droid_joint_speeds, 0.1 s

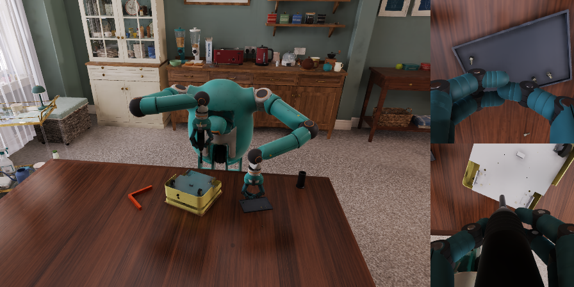R joints 96 47 -60 122 -78 100 1, 327 -68 280, -2 -2 -100, 9 -100 2, 21, tips 0 -19 146, 12 21 146, -12 17 147. L joints 71 58 -76 107 75 -76 -27, 420 193 48, 0 1 -100, 6 100 1, 0, tips 0 4 129, 12 -2 130, -12 -4 130. Torso joints 478. Base. Camera 1551 108 922, -89 -8 -46, -9 100 1

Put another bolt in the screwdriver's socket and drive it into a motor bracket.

[0.35, 0.06, 0.21, 0.13, 0.22, 0.15, 0.23, 0.95, 0.000, 0.000, 0.000, 0.000, 0.000, 0.000, 0.000, 0.000, 0.000, 0.24, 0.25, 0.18, 0.35, 0.05, -0.16, 0.16, 1.00, 0.000, 0.000, 0.000, 0.000, 0.000, 0.000, 0.000, 0.000, 0.000, -0.068, 0.000, 0.000, 0.00]
